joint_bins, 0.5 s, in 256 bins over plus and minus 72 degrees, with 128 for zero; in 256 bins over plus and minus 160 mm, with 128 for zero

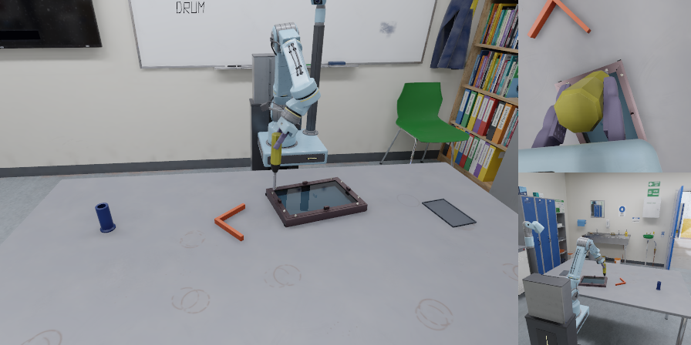R joints 15 24 16 99 -65 73 -89, 562 -122 991, 5 -52 -85, -100 -4 -4, 34. Torso joints 431. Base. Camera 1552 -289 1414, -87 10 -48, 11 99 0

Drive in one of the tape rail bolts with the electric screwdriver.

125 127 127 135 122 123 139 86 128 128 128 128
